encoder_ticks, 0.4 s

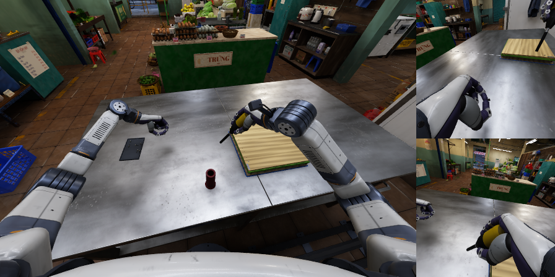R joints 39 39 -30 128 42 -81 64, 523 -108 229, 13 48 -87, 99 -2 14, 27, tips 15 24 124, 24 65 125, 5 67 126, -10 43 56, -22 42 51. L joints 47 37 -34 69 92 -76 -21, 612 221 92, -31 -40 -86, -77 64 -3, 0, tips 18 -40 106, 20 -53 108, 6 -44 65, -10 -42 57, -22 -41 52. Torso joints 648. Base. Head 0 48. Camera 129 0 598, 67 0 -74, 0 -100 0
2491,2492,1702,3507,2527,1127,2773,27,15,24,124,24,65,125,5,67,126,-10,43,56,-22,42,51,2588,2474,1659,2828,3093,1184,1812,0,18,-40,106,20,-53,108,6,-44,65,-10,-42,57,-22,-41,52,648,0,0,2048,2048,2593

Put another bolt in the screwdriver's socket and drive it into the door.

2470,2440,1712,3507,2463,1150,2853,12,17,53,114,21,52,121,5,55,120,-10,44,56,-21,41,52,2541,2450,1670,2909,3094,1254,1982,0,18,-43,105,20,-49,105,6,-44,65,-11,-42,58,-21,-41,52,648,0,0,2048,2048,2594
